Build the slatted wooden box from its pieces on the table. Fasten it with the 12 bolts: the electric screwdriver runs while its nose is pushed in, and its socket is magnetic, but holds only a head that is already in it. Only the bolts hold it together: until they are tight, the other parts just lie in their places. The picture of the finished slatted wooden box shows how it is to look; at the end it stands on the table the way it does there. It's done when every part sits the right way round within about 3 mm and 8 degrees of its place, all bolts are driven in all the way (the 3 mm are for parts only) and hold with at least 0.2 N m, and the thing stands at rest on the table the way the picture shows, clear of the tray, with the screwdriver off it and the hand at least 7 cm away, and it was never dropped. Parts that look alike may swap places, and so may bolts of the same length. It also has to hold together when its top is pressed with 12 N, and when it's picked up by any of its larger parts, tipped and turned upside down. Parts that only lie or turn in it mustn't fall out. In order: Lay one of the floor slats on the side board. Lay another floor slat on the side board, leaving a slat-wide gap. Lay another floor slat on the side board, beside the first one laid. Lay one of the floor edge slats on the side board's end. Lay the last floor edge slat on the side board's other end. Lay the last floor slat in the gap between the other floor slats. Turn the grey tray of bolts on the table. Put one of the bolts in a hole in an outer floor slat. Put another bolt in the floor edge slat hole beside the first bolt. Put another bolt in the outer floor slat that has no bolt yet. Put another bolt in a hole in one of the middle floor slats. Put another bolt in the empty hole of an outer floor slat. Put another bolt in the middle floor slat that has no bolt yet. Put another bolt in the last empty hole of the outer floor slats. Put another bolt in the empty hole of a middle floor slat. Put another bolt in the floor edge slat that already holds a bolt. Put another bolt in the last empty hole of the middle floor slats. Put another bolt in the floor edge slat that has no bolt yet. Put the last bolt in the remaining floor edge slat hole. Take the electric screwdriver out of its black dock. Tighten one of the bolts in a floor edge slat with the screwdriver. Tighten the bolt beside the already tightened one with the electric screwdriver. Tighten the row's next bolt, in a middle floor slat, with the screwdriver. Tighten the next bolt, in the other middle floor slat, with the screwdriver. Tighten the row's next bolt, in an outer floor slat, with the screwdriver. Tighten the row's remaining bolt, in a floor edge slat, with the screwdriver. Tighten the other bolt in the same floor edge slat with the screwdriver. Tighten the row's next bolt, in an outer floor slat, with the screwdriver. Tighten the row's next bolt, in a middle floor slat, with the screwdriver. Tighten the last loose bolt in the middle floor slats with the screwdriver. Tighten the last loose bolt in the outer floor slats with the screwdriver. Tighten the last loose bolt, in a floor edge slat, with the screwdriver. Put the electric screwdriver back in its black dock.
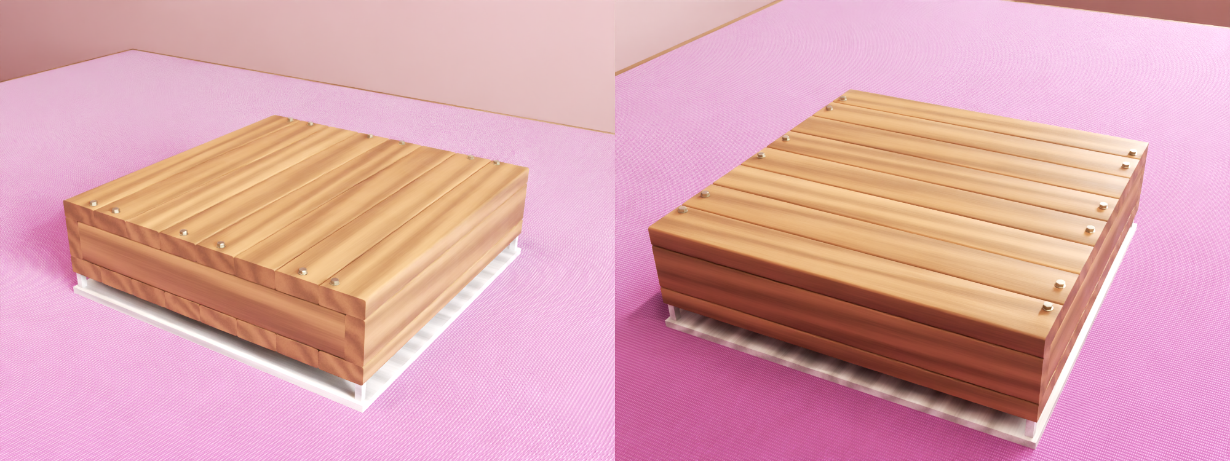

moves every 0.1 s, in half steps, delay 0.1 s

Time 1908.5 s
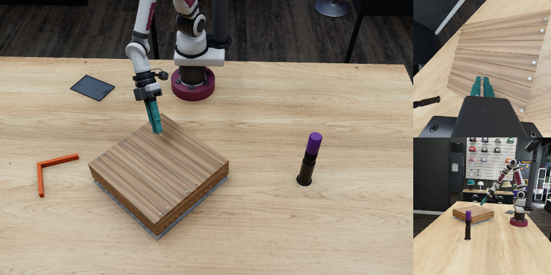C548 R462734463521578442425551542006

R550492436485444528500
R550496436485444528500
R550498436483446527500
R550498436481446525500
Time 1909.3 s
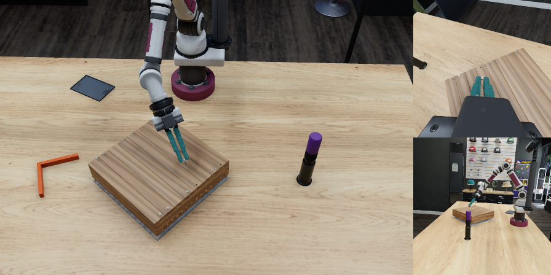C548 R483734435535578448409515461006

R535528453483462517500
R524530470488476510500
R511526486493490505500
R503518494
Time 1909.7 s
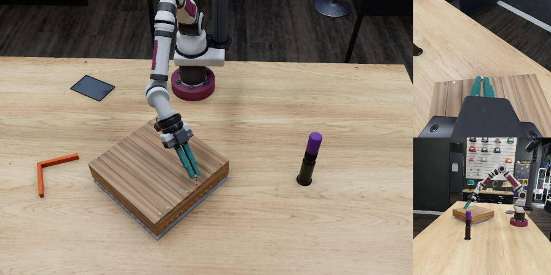C548 R490740427539576449420501440006

hold
R500502500
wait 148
R500502500
R498506502
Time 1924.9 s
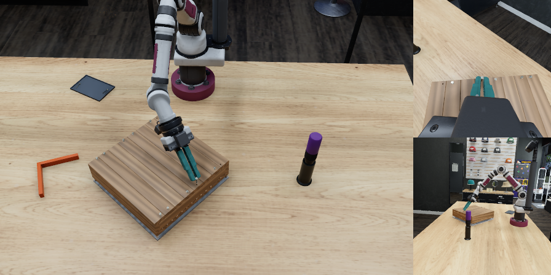C548 R490741426539576448420500440006

R498508502
R500508502
R500506500
R500504500
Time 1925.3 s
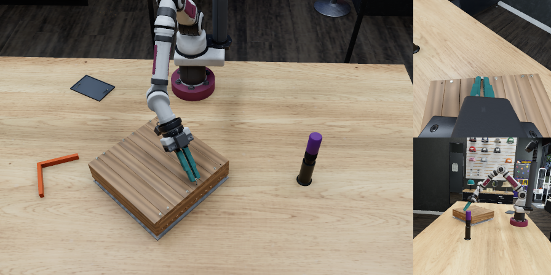C548 R489743427539576448420500440006

R500502500
R500502500
R500504500
R500504500
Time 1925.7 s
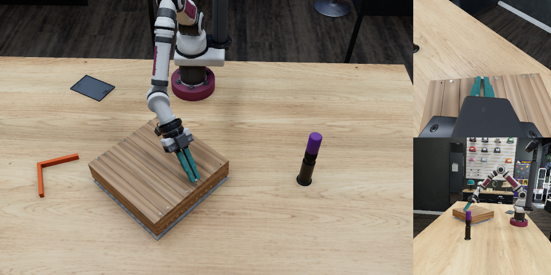C548 R489743427539576448420500440006

hold
R500502500
R500504500
R500506500
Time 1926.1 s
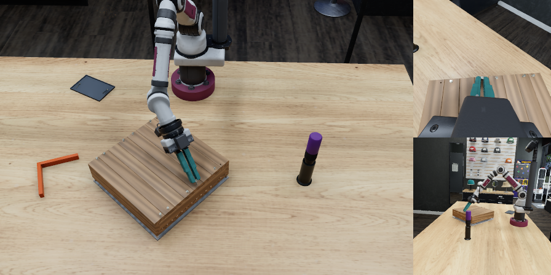C548 R489744427539576448420500440006

R500506500
R500508500
hold
R500504500
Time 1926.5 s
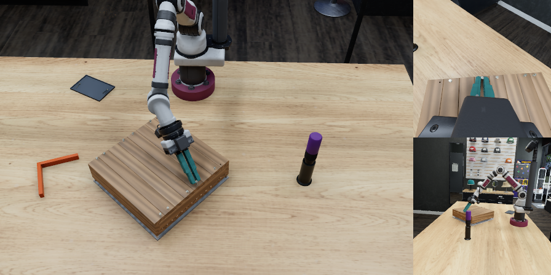C548 R490745426539576448420500440006

hold
hold
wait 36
R500500500500498500514
R500500500500498500506
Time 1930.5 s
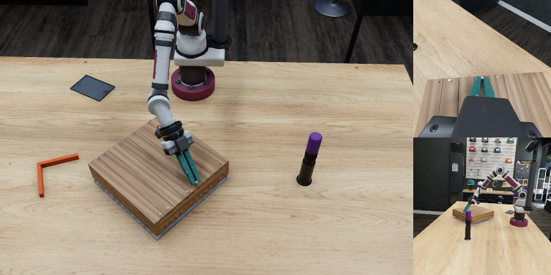C548 R490746426539576448420500440006

R498500500500500500500
hold
hold
hold
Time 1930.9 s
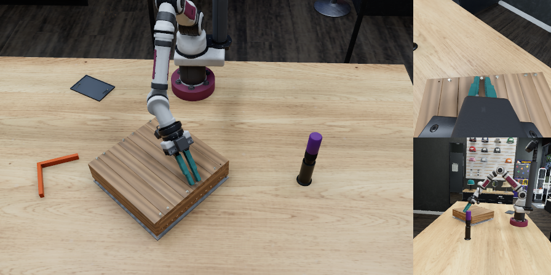C548 R489746426539576448420500440012

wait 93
R500492500
R500476500
R488464508503508496500
R464458522510524490500
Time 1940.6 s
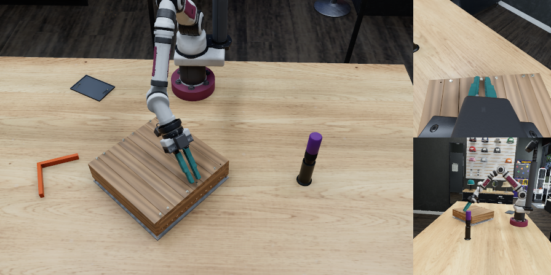C548 R489742427539576448420500440012

R443462537516540480500
R431474545519548475500
R426486552519554473500
R426494554519554473500
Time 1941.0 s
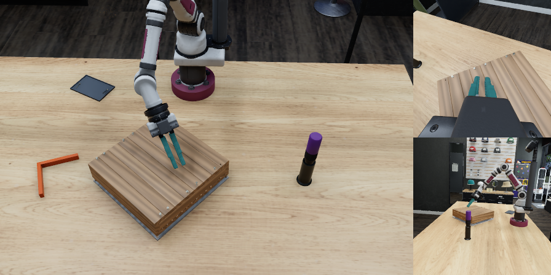C548 R476735435534576445407519468012

R427498556517554473500
R429502557517554473500
R430504561515556472500
R434506562515556472500
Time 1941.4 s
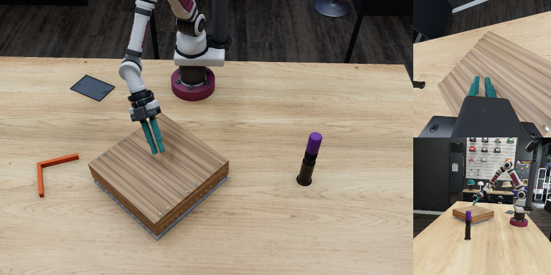C548 R461735447527577442409540510012

R436508564513556470500
R438508566511556470500
R440508567511554470503
R442510567511554470500
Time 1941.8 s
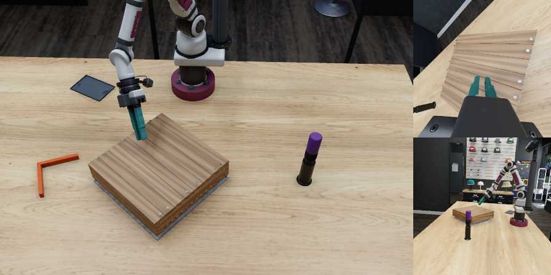C548 R447736461520576438432556547012

R443510567509556471500
R443510569507556471496
R445512570506556468495
R449512572506556468500
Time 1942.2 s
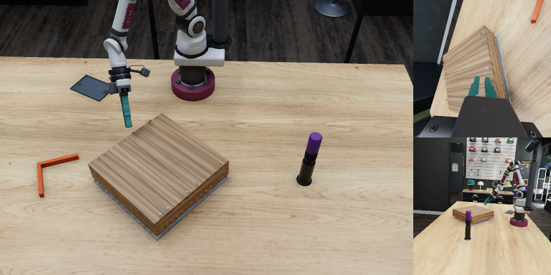C548 R435737476511576436471565571010

R453512571503556470500
R453512571501556470500
R455512573502556468500
R459514572502556468500
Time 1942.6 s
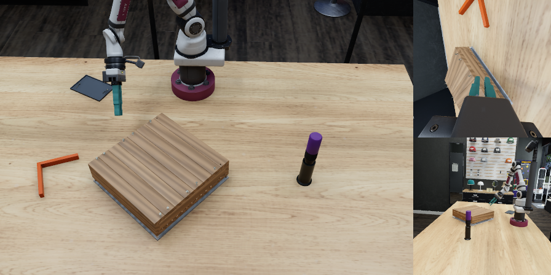C548 R424739491502574433517566574010

R461514572499556469500
R463514573497556469500
R463516573497558469500
R465516573495558471500
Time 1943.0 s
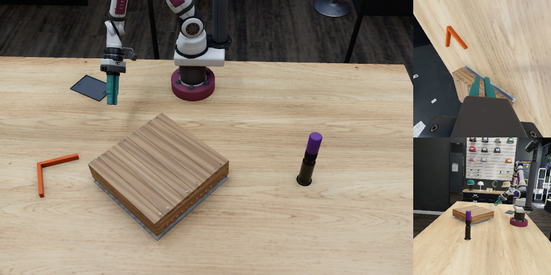C548 R416742507492574433559558556010

R467518571493556470500
R469518572493556470500
R469518572493558472500
R471520572491556472500
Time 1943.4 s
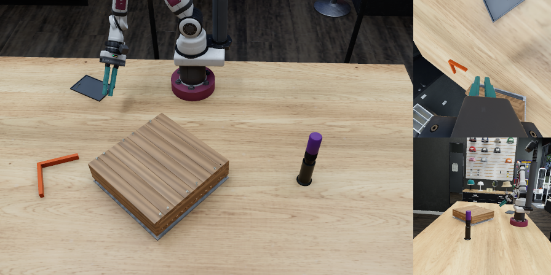C548 R409746522480573434587544522010

R473522570489556472500
R475524571486558473500
R477526571486558473500
R478530569486556473500
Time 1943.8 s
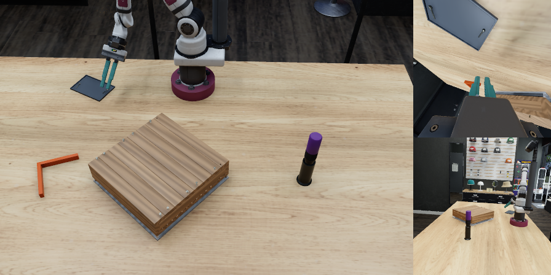C548 R404750537468571438595524479010

R480534566486554475500
R483540562486550477500
R487542551489542484500
R492538531494528491500
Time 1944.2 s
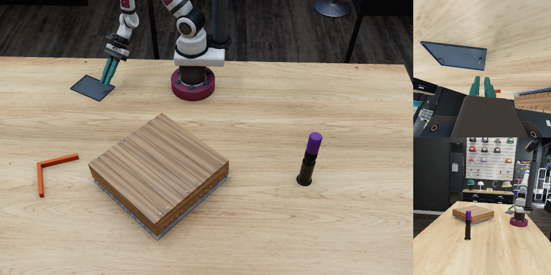C548 R400758551458571443583504444010

R498528514499512496500
R499516506500504498500
hold
hold
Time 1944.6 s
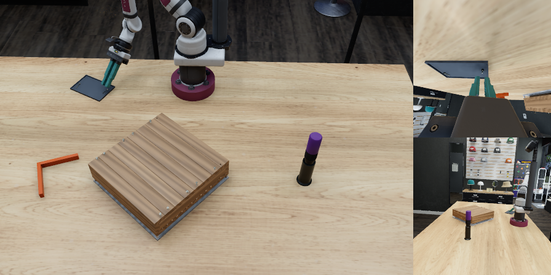C548 R399763554455571445577500437010

hold
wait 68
R498508500
R498518500
R500520500
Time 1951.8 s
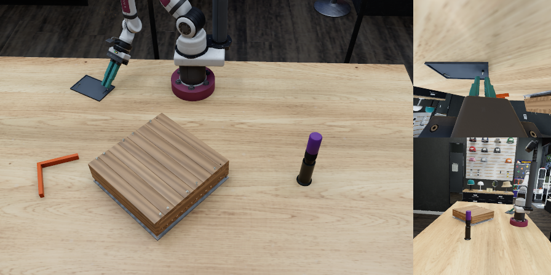C548 R399764554455571445577500437010

R500516500
R500508500
R500504500500498500500
hold
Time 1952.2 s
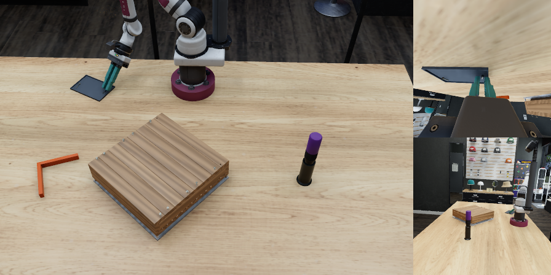C548 R399767554455571445578500437010

R500500500500496500500
hold
R498498502500496500500
R498498502500496500500
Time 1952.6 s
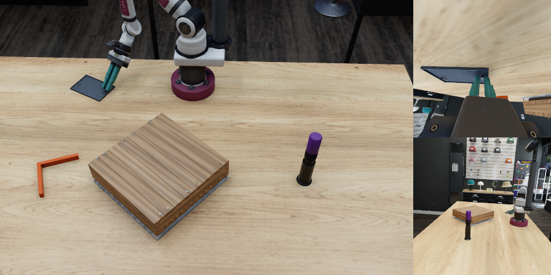C548 R399767554457571444579500439010

R500500500500496500500
R500502500500496500500
R500500500500496500500
R500500502500496500500
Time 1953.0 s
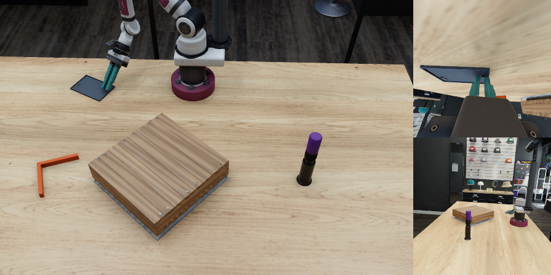C548 R399767554459571443581500441010

hold
R498500500500496500500
hold
R500500500500496500500
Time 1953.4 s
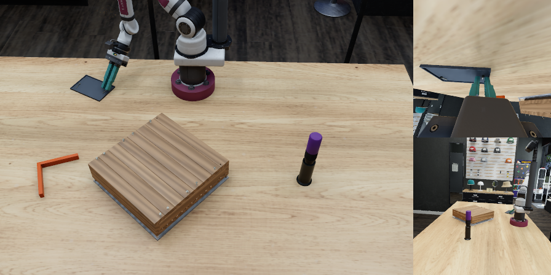C548 R399767554460571442583500444010

R500500502500496500500
hold
R500500500500496500500
hold
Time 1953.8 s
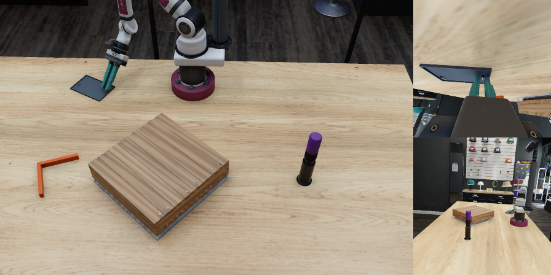C548 R398767554462571441584500446010

R500500500500496500500
R498500500500496500500
R498500500500496500500
R500500500500496500500
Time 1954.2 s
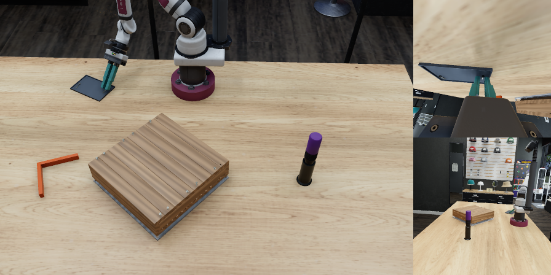C548 R398767554464571440586500448010

R500500502500496500500
R500500500500496500500
R500500500
R500500500500496500500
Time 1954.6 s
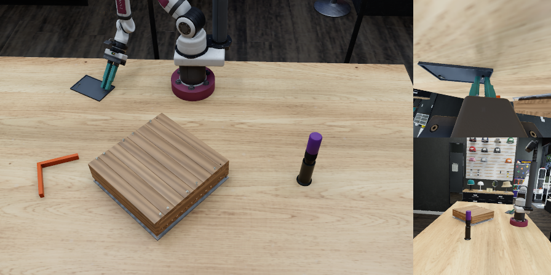C548 R398767554465571439587500451010

hold
R498500500500496500500
hold
R500502502500498500500
